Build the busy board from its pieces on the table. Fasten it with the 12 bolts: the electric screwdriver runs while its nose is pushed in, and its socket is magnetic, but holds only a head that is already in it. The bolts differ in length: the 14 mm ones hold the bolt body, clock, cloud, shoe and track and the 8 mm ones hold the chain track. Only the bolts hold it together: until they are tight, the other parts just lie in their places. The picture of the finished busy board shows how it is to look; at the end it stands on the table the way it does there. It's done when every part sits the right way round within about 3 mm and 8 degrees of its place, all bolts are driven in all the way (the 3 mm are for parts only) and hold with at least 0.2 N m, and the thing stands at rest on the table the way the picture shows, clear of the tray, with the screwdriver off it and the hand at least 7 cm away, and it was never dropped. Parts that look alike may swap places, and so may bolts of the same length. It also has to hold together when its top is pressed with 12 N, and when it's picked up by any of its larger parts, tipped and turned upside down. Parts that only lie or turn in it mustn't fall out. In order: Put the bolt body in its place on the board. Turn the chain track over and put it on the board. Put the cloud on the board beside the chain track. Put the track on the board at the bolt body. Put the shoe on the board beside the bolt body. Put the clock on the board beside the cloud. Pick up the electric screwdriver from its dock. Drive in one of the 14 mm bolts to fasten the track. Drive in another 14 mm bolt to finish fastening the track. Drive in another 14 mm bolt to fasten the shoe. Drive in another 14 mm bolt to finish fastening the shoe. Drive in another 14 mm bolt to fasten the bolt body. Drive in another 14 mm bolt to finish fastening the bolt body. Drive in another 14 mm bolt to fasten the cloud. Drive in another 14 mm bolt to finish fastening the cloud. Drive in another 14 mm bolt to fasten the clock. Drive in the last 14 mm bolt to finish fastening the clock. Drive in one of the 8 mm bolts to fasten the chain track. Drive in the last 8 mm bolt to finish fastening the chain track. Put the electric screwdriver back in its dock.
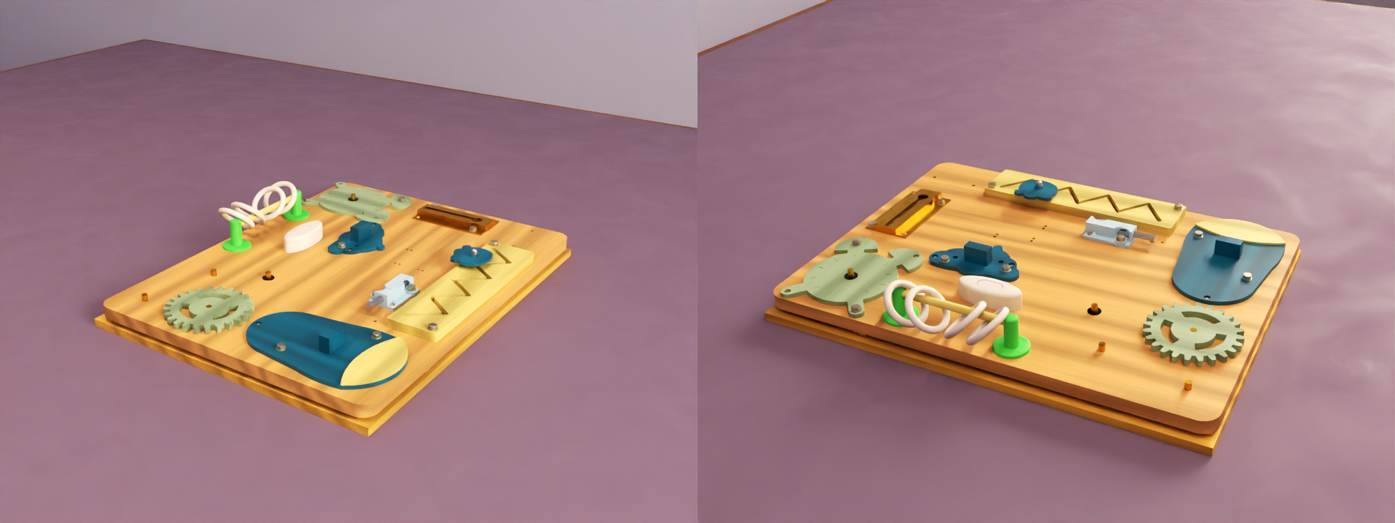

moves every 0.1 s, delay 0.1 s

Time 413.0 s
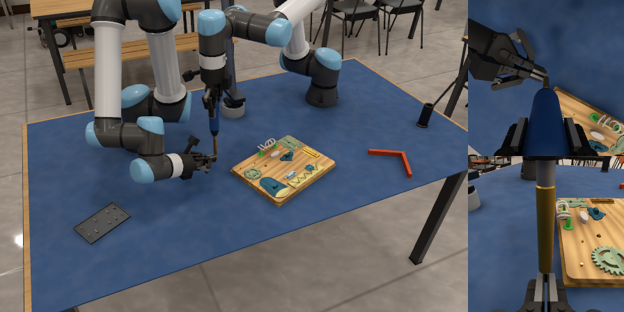C540 R481714506568535564568500427002 L483668508500600501539499592032

L499499501500546500500
L500500500501544501500
L500500499501540501500
L499500499501527500500
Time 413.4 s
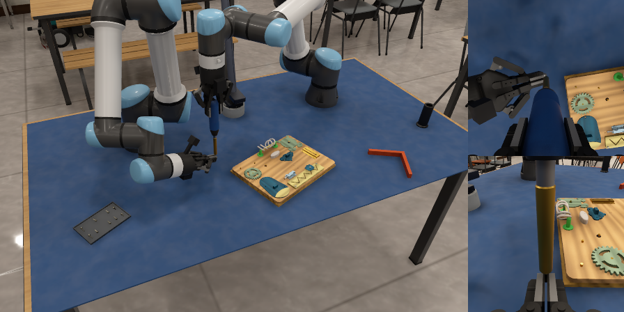C540 R481714506568535564568500427002 L483668508500600500588500547032

L499500501500501500500
L501500501500481501500
L501500501500473501500
R500499500 L499500501500472500500
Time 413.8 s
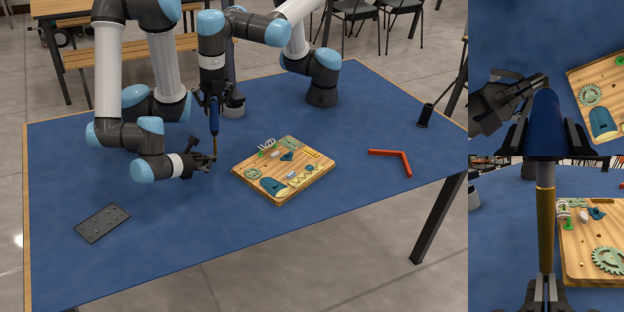C540 R481714506568535564568500427002 L483668508500600500592500538032

L499500501500472500500
L501500499501477501500
R500500500500500500500 L501500499501488501500
hold
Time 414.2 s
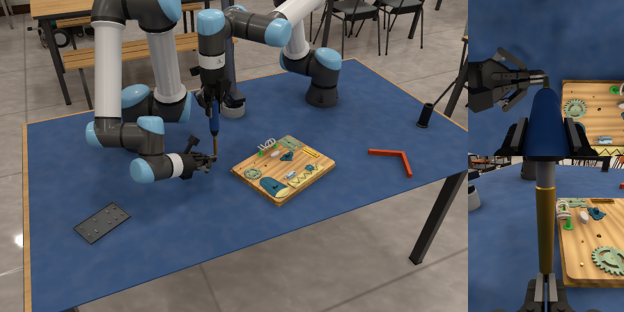C540 R481714506568535564568500427002 L483668508500600500570500572032

hold
hold
hold
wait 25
L499500500500494500500
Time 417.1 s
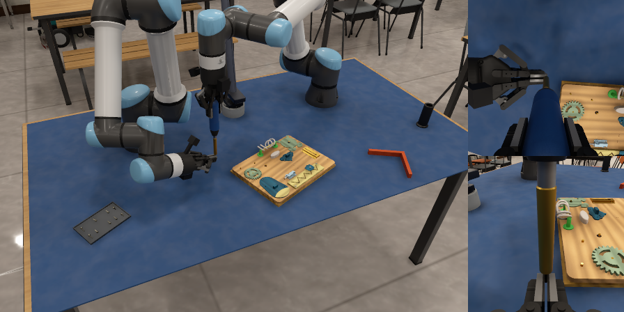C540 R481714506568535564568500427002 L483668508500600500568499573032

L499500500500480500500
L501500500500468501500
L501499500500464501500
L501499500500464501500
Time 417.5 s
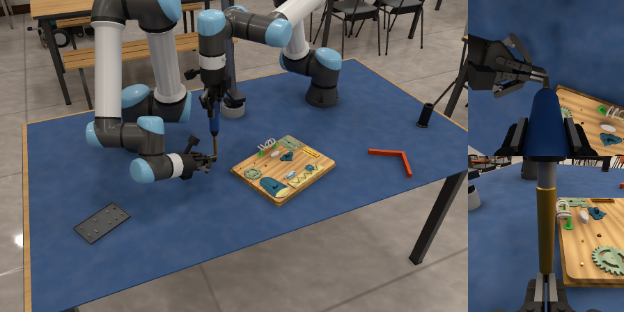C540 R481714506568535564568500427002 L483668508500600501539499592032

L499500500500464500500
L499500500500464500500
L500500500500464500500
L501499500500474501500
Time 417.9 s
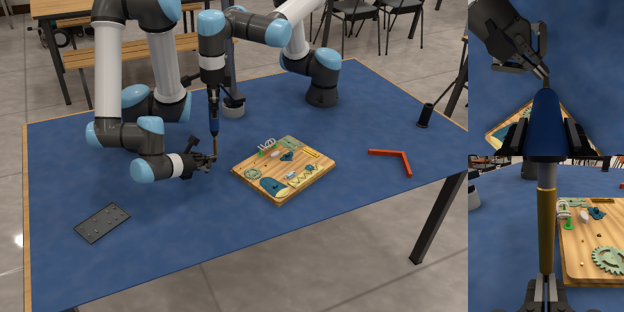C540 R481714506568535564568500427002 L483668508501600501485499599032

L501499500500499501500
L499499500500519500500
L499499500500527500500
L499500500500527500500
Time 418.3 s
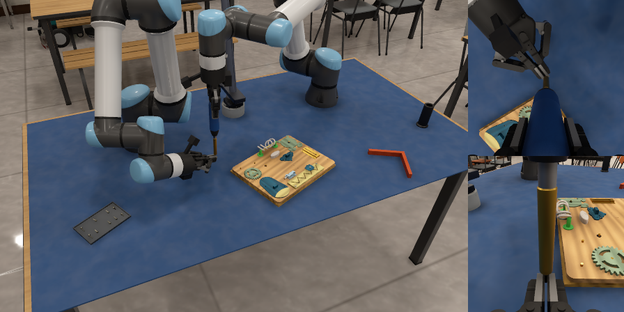C540 R481714506568535564568500427002 L483668508500600501489499599032

L501500500500527501500
L500500500500523501500
L499499500500512500500
hold
